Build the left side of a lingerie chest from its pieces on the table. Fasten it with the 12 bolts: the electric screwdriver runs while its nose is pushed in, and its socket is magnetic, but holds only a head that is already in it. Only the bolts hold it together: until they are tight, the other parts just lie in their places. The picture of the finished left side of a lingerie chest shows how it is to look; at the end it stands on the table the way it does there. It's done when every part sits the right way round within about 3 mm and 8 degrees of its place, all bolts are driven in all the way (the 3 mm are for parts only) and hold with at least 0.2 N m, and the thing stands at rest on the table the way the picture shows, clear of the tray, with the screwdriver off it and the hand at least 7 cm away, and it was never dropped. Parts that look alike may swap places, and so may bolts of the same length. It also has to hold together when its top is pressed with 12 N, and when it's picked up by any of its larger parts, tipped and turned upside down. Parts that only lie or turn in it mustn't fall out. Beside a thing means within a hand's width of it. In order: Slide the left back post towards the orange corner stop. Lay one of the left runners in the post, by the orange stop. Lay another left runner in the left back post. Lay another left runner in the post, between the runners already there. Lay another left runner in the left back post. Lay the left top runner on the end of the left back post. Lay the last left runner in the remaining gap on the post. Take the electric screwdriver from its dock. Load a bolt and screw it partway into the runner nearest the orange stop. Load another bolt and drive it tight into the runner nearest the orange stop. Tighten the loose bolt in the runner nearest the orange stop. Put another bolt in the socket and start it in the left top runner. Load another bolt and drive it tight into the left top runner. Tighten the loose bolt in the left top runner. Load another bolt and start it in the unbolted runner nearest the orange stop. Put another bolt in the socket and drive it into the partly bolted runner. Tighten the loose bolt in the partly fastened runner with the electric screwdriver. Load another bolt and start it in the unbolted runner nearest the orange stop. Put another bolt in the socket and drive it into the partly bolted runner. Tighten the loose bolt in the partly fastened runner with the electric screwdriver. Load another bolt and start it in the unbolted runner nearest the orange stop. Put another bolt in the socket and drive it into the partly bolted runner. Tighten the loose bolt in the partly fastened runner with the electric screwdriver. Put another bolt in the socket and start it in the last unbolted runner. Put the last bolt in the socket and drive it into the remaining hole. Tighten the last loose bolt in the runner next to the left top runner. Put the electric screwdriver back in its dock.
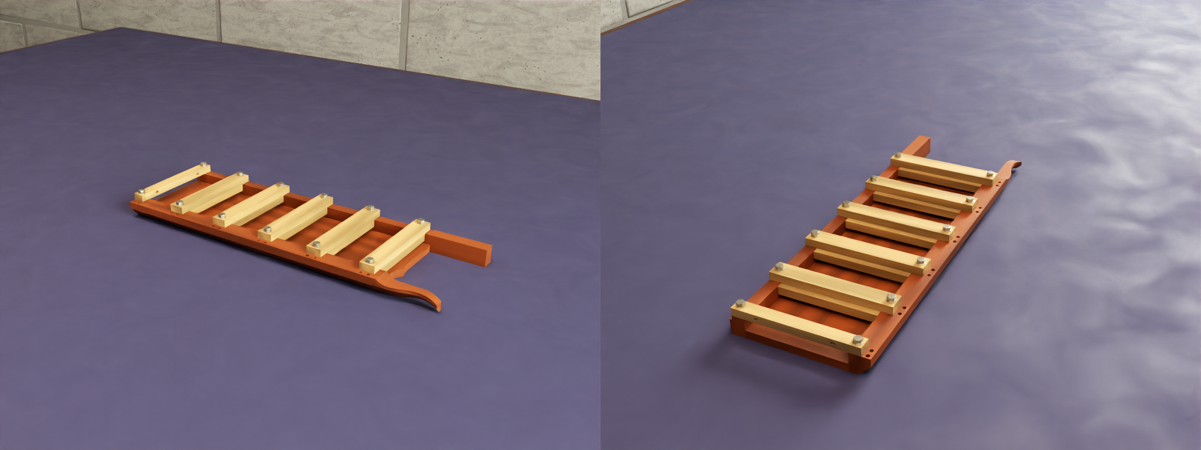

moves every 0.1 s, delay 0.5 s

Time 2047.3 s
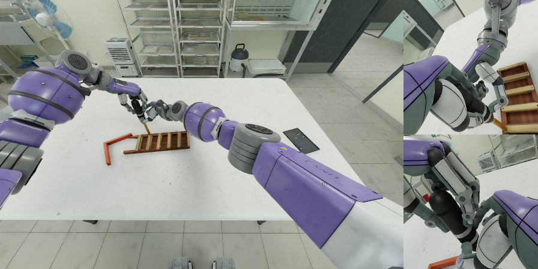C550 R433603361415548479476500597014t520526607i520565608m506545563r490543556e528563294 L434591361503600502413504451022t516476625i523438625m505440625r490457556e404559280 E500550

hold
hold
Rt499519493i501482490 L501499500
Rt499509496i500492496
Rt499500500i499500500 Li499509497m501509496
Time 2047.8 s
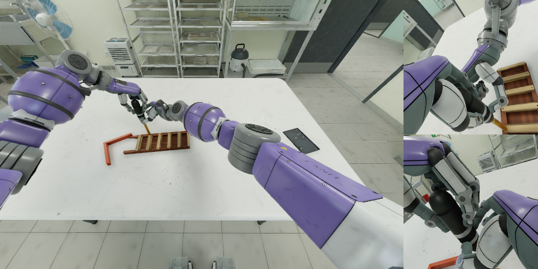C550 R433603361415548479476500597014t520526607i520565608m506545563r490543556e528563294 L434591361503600502413504451022t515476625i523438625m505440625r490457556e404559280 E500550

Rt499499500i496501500
Rt500498500i499502500 L500499500m501510496
Rt499497500i499502500
Rt499495501i499504500 Lt501478494m500511495
Rt498493500i498509500m500499505r500498504 Lm499512495
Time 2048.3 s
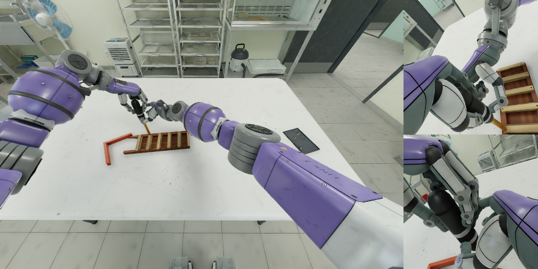C550 R433603361415548479476500597015t520526607i522565608m506545563r490543556e528563294 L434591361503600502413504452022t514475624i524438625m505439626r490457556e404559280 E500550

Rt498497499i497508500m500498507r500499505 Lt502478494
Rt497499499i497504500m500499508r500499505
Rt498500499i498501500m500500506r500499506
R503500501t498498500i499502500m500500505
R507500502r500499504 Lt503478494
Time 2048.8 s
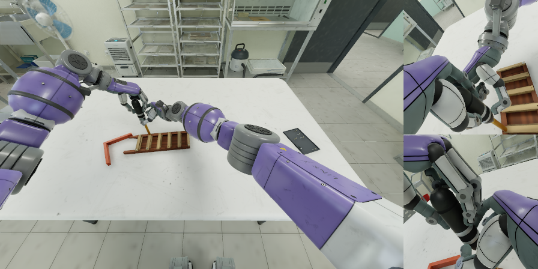C550 R432604361415548479476500597021t520521608i520569608m506545563r490543556e528563294 L434591361504600502413504452022t513475624i524438625m507438626r490457556e404559280 E500550

R513500503i499502500
R518499503e520498506
R524500504r500500501 L500500500
R528501505 L500501500
R521502504 L495502494504500496500
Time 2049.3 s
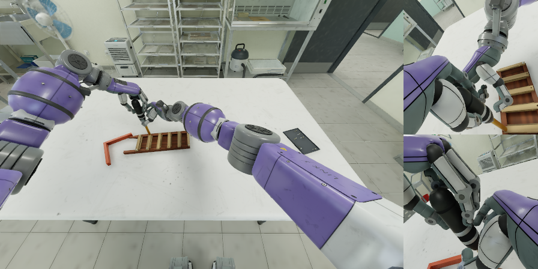C550 R434604361415548479476500597028t516517607i517577608m506543574r490541564e529564294 L434591361504600502413504452022t513475624i524438625m506438626r490457556e404559280 E500550

R510501502 L486503485510500492500
L480505477514500489500t503478494
L479507474516500487500
L481510475515501487500
L480511476515501487500
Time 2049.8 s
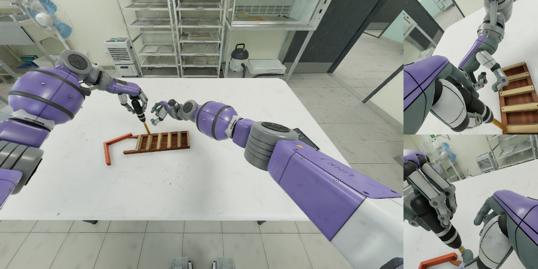C550 R444604363415549479476500597029t516516607i516577608m506543574r490540566e538564296 L434591361504600503413505452022t514475624i524438625m506438626r490457556e404559280 E500550

R500500500 L486508483511500491500
L494503492
L500497499
L501494501
L500491501
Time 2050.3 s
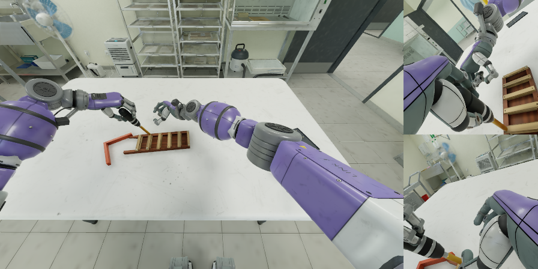C550 R445604364415548479476500597029t516516607i516577608m506543574r490540566e540564296 L425594350526592530417537458022t515475624i524438625m506439626r490457556e392569256 E500550

L500489501
L504490499498500502500
L509494496495500504500
L513494494491500506500
L517493492489500508500
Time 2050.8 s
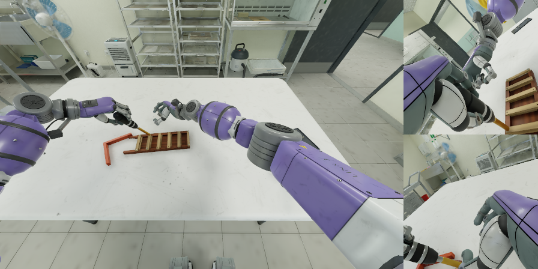C550 R446607363415548479476500597029t516516607i516577608m506543574r490540566e541567294 L424595347529589534418542460022t515475625i524438625m506439626r490457556e391573252 E500550

L519493492488500510500
L519493491488500510500
L516493492489500509500
L514494493490500508500
L512495494491500507500i498510497
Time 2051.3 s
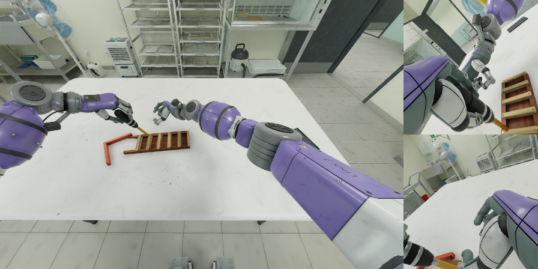C550 R445604363415548479476500597029t516516607i516577608m506543574r490540566e540564296 L428589346522595524416530456022t515475625i524438625m506439626r490457556e389566255 E500550

L510496495493500505500
L506497497496500503500
hold
hold
hold
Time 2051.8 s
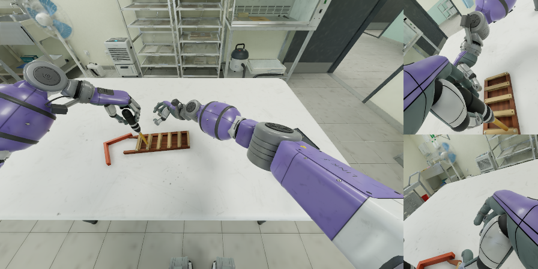C550 R445604363415548479476500597029t516516607i516577608m506543574r490540566e540564296 L436587341506600505413507452022t515475625i524438625m506439626r490457556e391562262 E500550

hold
Li498510496
hold
hold
hold
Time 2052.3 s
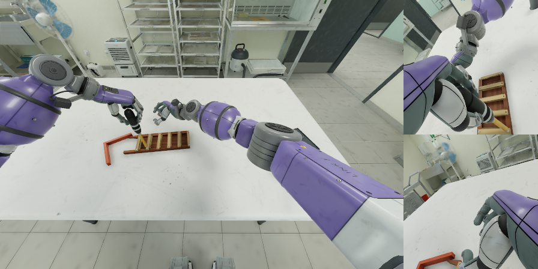C550 R445604363415548479476500597029t516516607i516577608m506543574r490540566e540564296 L437586340503600501413503452022t515475625i524438625m506439626r490457556e391561264 E500550

hold
hold
hold
hold
hold
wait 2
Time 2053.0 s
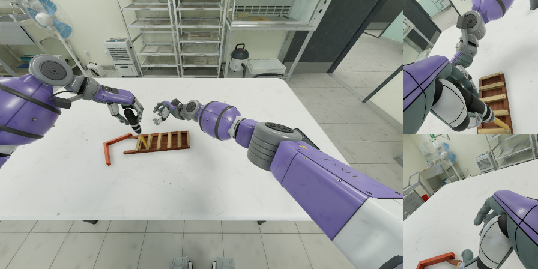C550 R445604363415548479476500597029t516516607i516577608m506543574r490540566e540564296 L437586340503600501413503452022t515475625i524438625m506439626r490457556e391561264 E500550

hold
hold
hold
hold
hold
hold
hold
hold
hold
hold
Lt501478494i498510497
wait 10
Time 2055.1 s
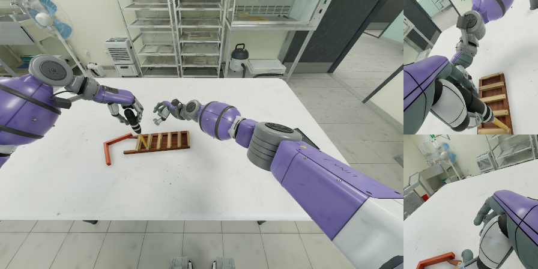C550 R445604363415548479476500597029t516516607i516577608m506543574r490540566e540564296 L437586340503600501413503452022t515475625i524438625m506439626r490457556e391561264 E500550

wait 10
Lt500478494
hold
hold
hold
hold
Lt502478494
hold
hold
hold
hold
hold
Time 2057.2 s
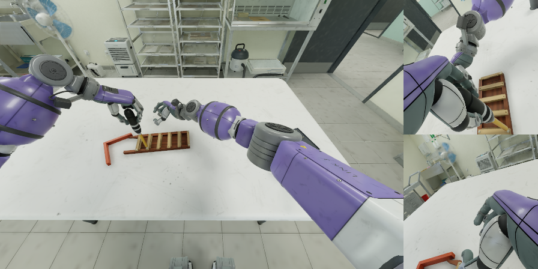C550 R445604363415548479476500597029t516516607i516577608m506543574r490540566e540564296 L437586340503600501413503452022t514475625i523438625m506439626r490457556e391561264 E500550

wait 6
R503499498 L498500498501500499500
R510499492500498500500 L493500492504501497500
R519498486500496500500 L487500486508502494500
R526497481500494500500 L482499482511503491500e480496462
R528496479500493500500 L481500481512504490500
R526496480500493500500 L482501482512504490500
R521498483500495500500 L486503486511503491500
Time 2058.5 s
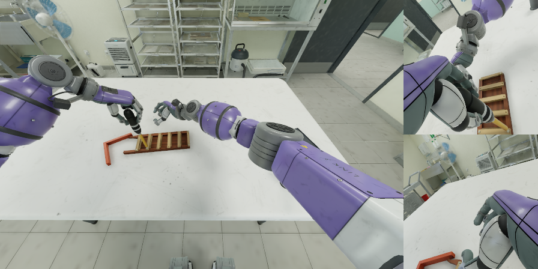C550 R447606361415548479476500597029t516516607i516577608m506543574r490540566e544567295 L437589338505600503412506453022t514475625i523438625m506439626r490457556e390564261 E500550

R517499486500496500500 L489505490510502492500
R512500490500497500500 L492509493507502494500
R506500495 L496511497504501497500t503478494
L499510499
L500506500
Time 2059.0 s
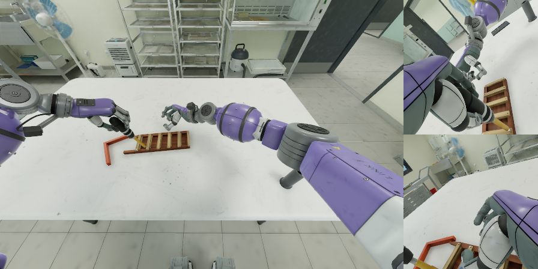C550 R459603353418549470466500594029t516516607i516577608m506543574r490540566e562564295 L428587331522595523413529461022t514475625i523438625m506439626r490457556e382560243 E500550

L500501500500501500500
Lt501477494
hold
hold
Lt500478493
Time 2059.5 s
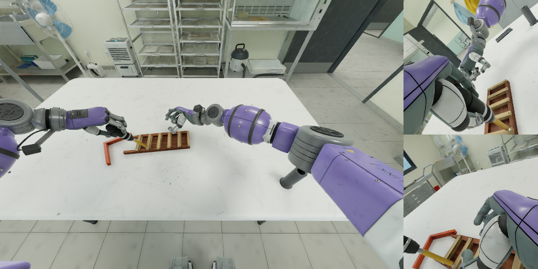C550 R463603350419549468464500593029t516516607i516577608m506543574r490540566e566565294 L426591330527592529414537465022t516476625i523438625m506439626r490457556e382563238 E500550

hold
hold
hold
hold
hold
